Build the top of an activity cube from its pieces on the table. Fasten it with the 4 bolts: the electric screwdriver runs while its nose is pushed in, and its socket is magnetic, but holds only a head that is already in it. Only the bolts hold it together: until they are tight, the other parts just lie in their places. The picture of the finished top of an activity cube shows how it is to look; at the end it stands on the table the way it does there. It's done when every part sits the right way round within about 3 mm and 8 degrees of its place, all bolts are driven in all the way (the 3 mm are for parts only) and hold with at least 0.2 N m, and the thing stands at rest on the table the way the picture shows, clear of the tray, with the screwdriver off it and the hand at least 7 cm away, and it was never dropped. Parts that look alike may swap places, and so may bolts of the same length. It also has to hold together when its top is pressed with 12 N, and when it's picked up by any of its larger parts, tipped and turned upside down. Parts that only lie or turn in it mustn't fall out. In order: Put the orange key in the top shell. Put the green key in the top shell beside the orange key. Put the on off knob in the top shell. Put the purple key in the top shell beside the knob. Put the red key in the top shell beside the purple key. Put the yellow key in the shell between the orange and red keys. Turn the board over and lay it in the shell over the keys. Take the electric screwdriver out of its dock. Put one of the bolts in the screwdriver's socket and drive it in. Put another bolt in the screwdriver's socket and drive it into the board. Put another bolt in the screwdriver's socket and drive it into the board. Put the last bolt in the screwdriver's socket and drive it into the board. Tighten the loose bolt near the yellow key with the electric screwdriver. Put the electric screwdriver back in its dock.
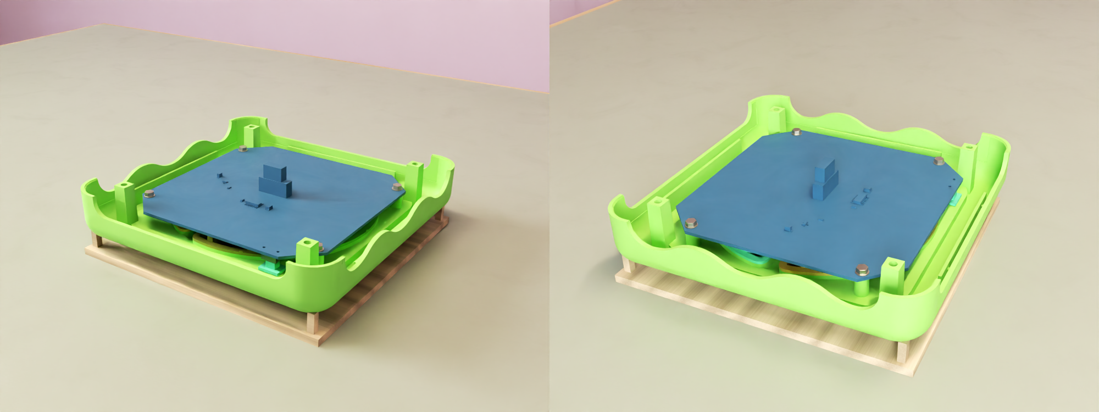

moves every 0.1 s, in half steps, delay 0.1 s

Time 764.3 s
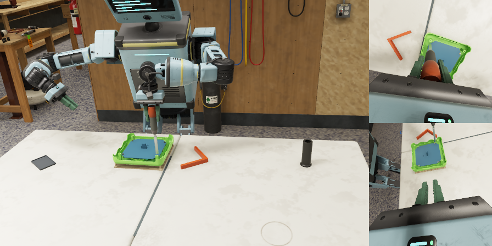C526 R368657634572568488484500401014e315624717 L458665604500600498401501515035e534618615

hold
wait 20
L498502502
L497506505
L498508502
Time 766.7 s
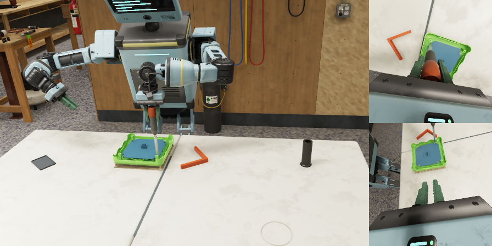C526 R368657634572568488484500401014e315624717 L458666605500600498401501515035e534618615

L498508500
L500508500
L500508500
L500508500
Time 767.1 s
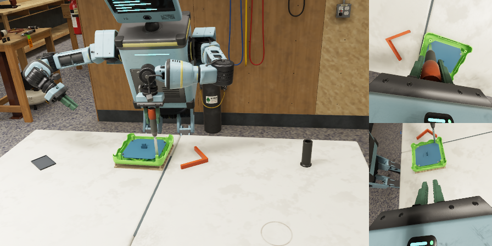C526 R368657634572568488484500401014e315624717 L458668605500600498401501515035e534619615

L500498500
hold
hold
hold
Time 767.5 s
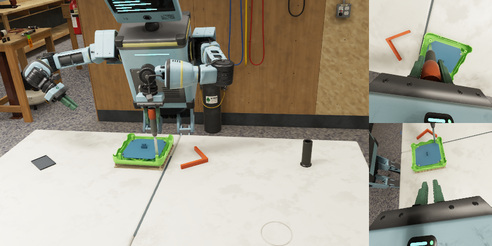C526 R368657634572568488484500401014e315624717 L458668605501600498401501515035e534619615

hold
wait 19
L500502502
L500504502
L500508502
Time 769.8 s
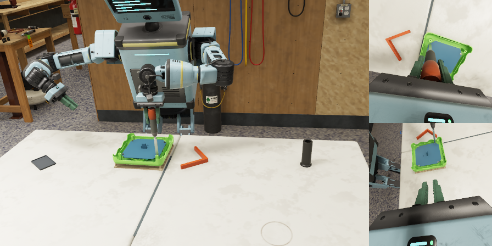C526 R368656634572568488484500401014e315624717 L458668605500600497401501515035e534619615

L500510500
L500512500
L502512502
hold
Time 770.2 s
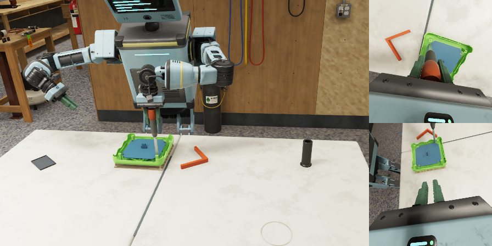C526 R368657634572568488484500401014e315624717 L458669605501600498401501515035e534620615

L500510502
L500508500
hold
hold
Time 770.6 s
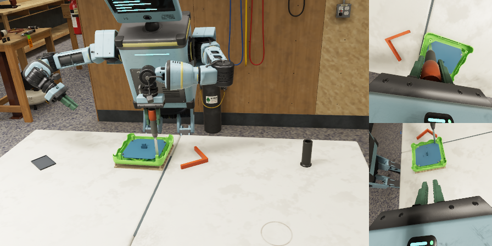C526 R369657634572568488484500401014e315624717 L458669605501600497401501515035e534620615

L500508502
hold
hold
hold
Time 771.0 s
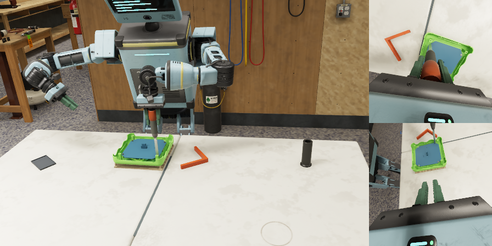C526 R369657634572568488484500401014e315624717 L458669605501600497401501514035e534620615

L500508500
hold
L500510500
hold
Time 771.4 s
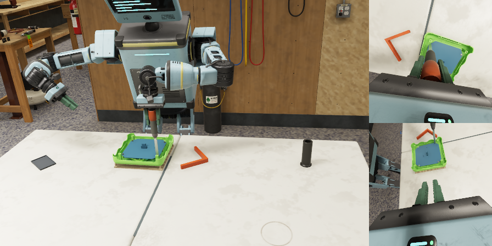C526 R369657634572568488484500401014e315624717 L458670605501600497401501515035e534620615

hold
hold
L500510500
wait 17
L500494500
L502466500
L502458500
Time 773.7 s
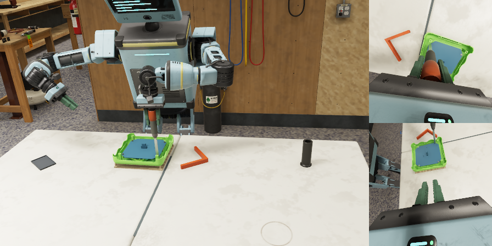C526 R369657634572568488484500401014e315624717 L458669605501600498401501515035e534620615

L500470500
L500492502
hold
hold
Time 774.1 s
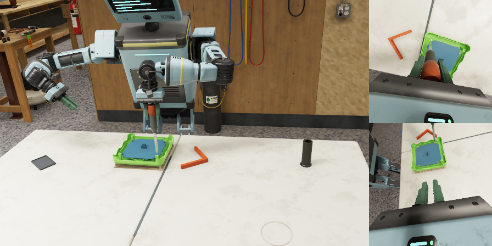C526 R368656634572568488484500401014e315624717 L458664605500600498401501515035e534618615

hold
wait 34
L500496500
L500484500
L504468501
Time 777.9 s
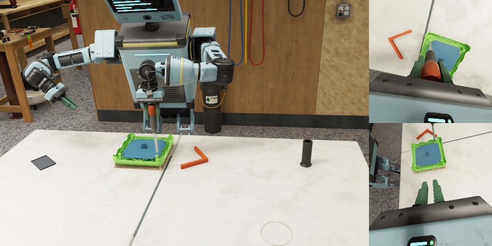C526 R368657634572568488484500401014e315624717 L459663605501600498401501515035e534618615

L518456501
L540452498
L566456494
L586462491e576480520
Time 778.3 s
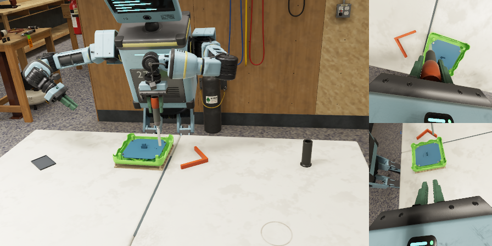C526 R368657634572568488484500401014e315624717 L464654605500600497401501515035e538614615

L593466489
L597470489
L599478488
L599478486
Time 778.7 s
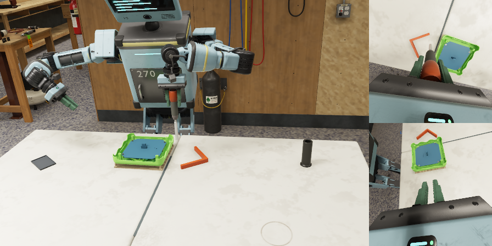C526 R368657634572568488484500401014e315624717 L485648602500600498401501515035e555611621

L601480486
L603482488e575492549
L601484488502500500500
L601486488
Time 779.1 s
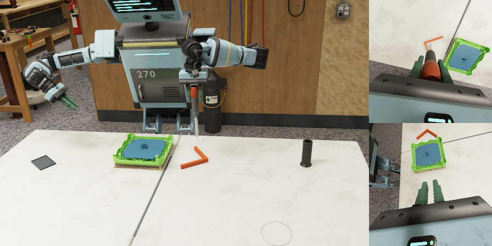C526 R369657634572568488484500401014e315624717 L507644600500600498401500515035e572610630

L601488486
L601490486
L601490486
L603490488
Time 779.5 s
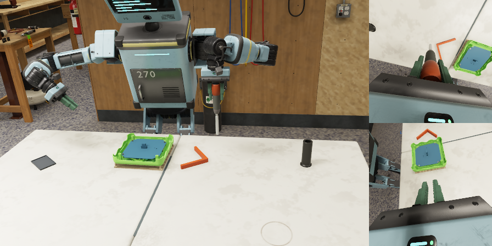C526 R369656634572568488484500401014e315624717 L529642597500600498401500515035e585611642

L604490490
L604488490e534494549
L603488488
L601488488
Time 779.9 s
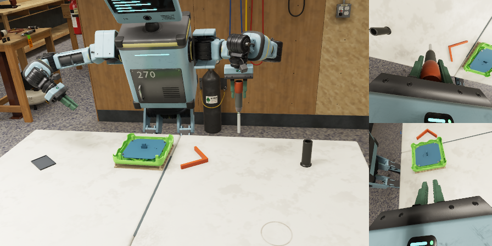C526 R369657634572568488484500401014e315624717 L552640594500600499401500515035e593611653

L601488486
L601492488
L601494488
L604496490
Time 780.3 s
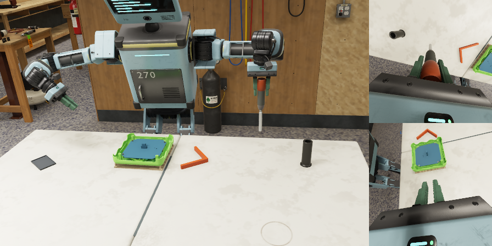C526 R369657634572568488484500401014e315624717 L574638591500600499401500515035e597611660

L602498490
L601500488e503492506
L601502488
L601504488
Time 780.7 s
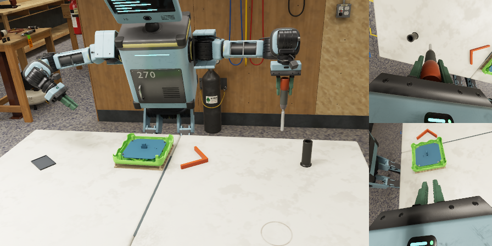C526 R369656634572568488484500401014e315624717 L596638589500600499401500515035e598610662

L595512489
L585518489
L566528492
L543532493
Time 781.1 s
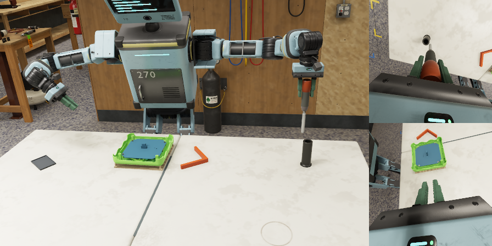C526 R369657634572568488484500401014e315624717 L616642587500600499401500515035e597610659

L522530497
L506522497
L498510500500502500500
hold
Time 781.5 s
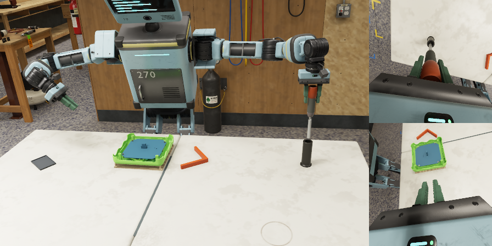C526 R369657634572568488484500401014e315624717 L620648587500600498401501515035e597611659

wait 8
L500498500
hold
hold
hold
hold
L500504500
L498516500
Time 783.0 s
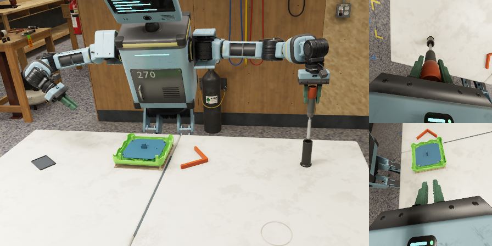C526 R369657634572568488484500401014e315624717 L620648587500600498401500516035e597611659

L498534500
L500552498
L502560500
L502564500
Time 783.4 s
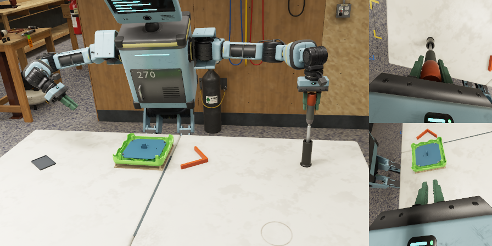C526 R369657634572568488484500401014e315624717 L620657586500600499401500516035e597613660

L500560502
L498552502
L498538500
L500526500
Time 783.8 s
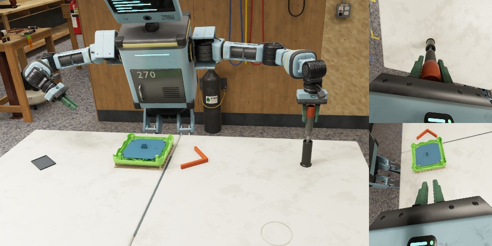C526 R369657634572568488484500401014e315624717 L620670587500600499401500516035e598617661

L500512500
hold
L498498500
hold
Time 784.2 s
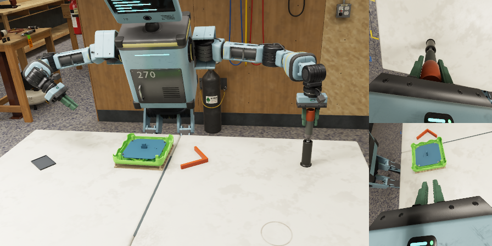C526 R369657634572568488484500401014e315624717 L620672586500600498401500516035e598618661

hold
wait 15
L500502500498500498500
L500506502
L500508502
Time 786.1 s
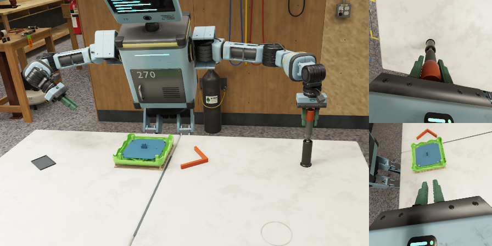C526 R369657634572568488484500401014e315624717 L620673586501600498401501516035e598618662

L498508500
L498508498
L498508500
L498508500
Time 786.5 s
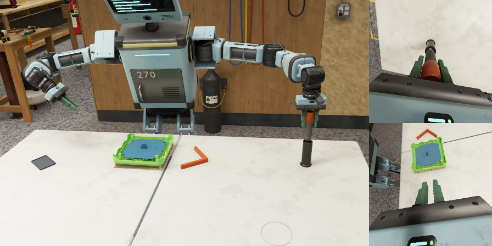C526 R369657634572568488484500401014e315624717 L620675586501600497401501516035e598618662

L500508500
L500508500
L500510500
L500510500
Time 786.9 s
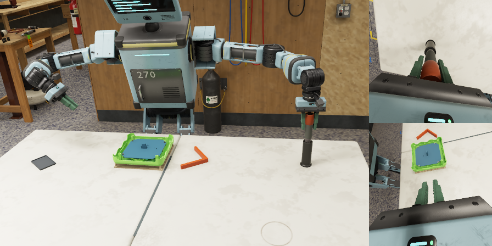C526 R369657634572568488484500401014e315624717 L620677586501600497401501516035e598619662

L500506500
L498502500
hold
hold
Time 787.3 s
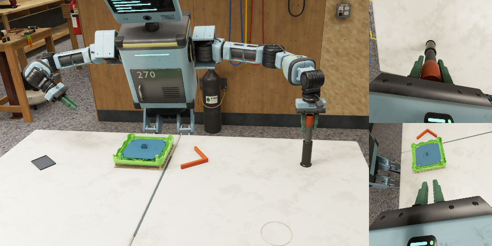C526 R368657634572568488484500401014e315624717 L620678586501600497401502516035e598619662

L500498500500500500500
hold
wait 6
L500500500500500502535
hold
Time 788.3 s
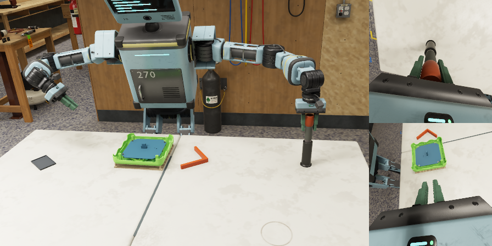C526 R369657634572568488484500401014e315624717 L620678586501600497401502516035e598619662

hold
hold
hold
hold
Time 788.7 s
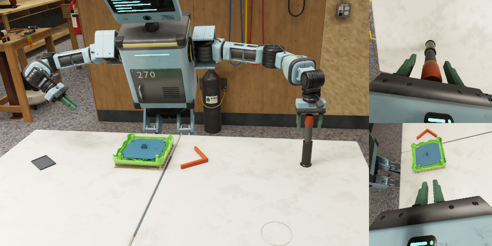C526 R368657634572568488484500401014e315624717 L620678586500600498401501516070e598619662

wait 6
L500492500
L498476498
L498452500
L500428502
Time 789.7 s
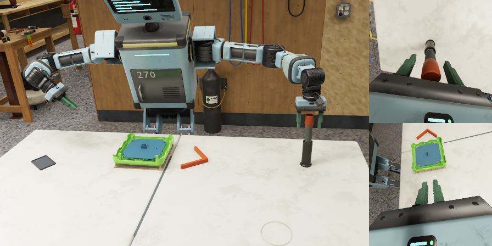C526 R369657634572568488484500401014e315624717 L620675586500600498401501516070e598619662

L502418502
L500424502
L498440500500500500500
L500458498
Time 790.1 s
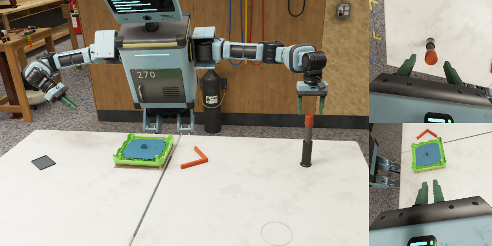C526 R368657634572568488484500401014e315624717 L620659587500600497401501516070e598615662

L500478500
L500492500
hold
hold
